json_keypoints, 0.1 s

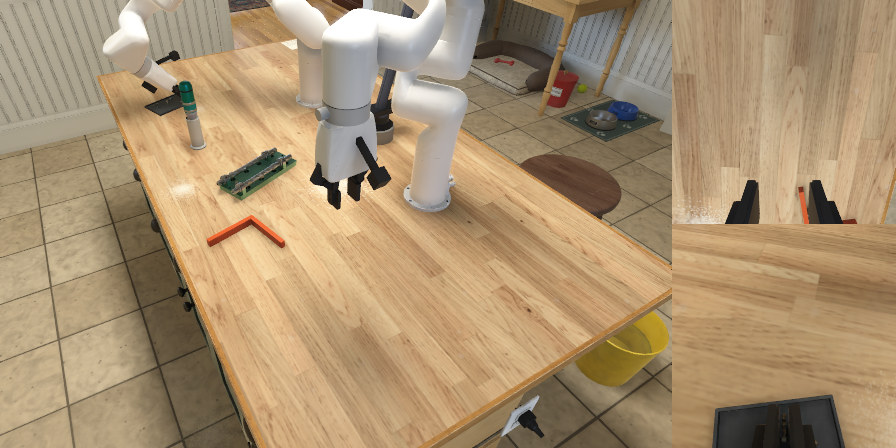R 478 -564 38, -65 -16 -74, -24 97 0, 6. L 423 501 269, 0 0 -100, 100 7 0, 34. Camera 769 1074 771, -38 -65 -66, -87 50 0
{"right": {"points": [555.4, -545.4, 127.6, 480.6, -576.8, 38.2, 474.4, -551.4, 38.3]}, "left": {"points": [422.4, 500.9, 389.3, 450.0, 502.5, 269.4, 395.9, 498.5, 269.2]}}

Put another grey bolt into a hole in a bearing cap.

{"right": {"points": [541.2, -528.4, 142.3, 470.4, -557.8, 49.5, 465.0, -538.6, 49.7]}, "left": {"points": [422.4, 501.0, 389.4, 450.0, 502.6, 269.5, 395.8, 498.6, 269.3]}}
